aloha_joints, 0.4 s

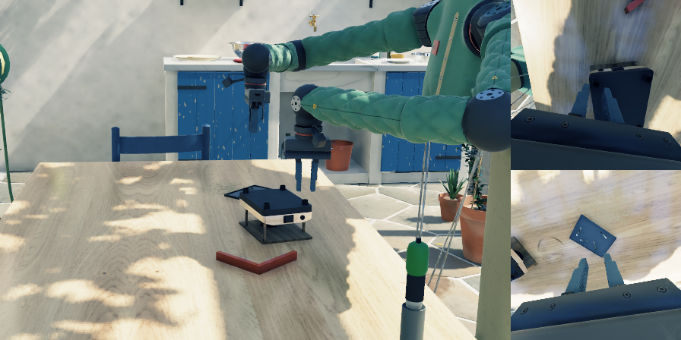R joints 69 47 -77 119 75 -93 70, 670 -150 202, 4 2 -100, 0 -100 -2, 29. L joints 58 62 -74 126 70 -88 -34, 593 281 134, 1 0 -100, 99 -10 1, 24. Torso joints 726. Camera 951 1983 593, -13 -96 -24, -99 13 2
[1.012, 1.083, -1.287, 2.198, 1.228, -1.536, -0.591, 0.21, 1.212, 0.813, -1.344, 2.068, 1.302, -1.622, 1.216, 0.26, 0.726]

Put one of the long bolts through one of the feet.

[1.012, 1.083, -1.287, 2.198, 1.228, -1.536, -0.591, 0.21, 1.130, 0.897, -1.360, 2.149, 1.107, -1.430, 1.093, 0.25, 0.726]
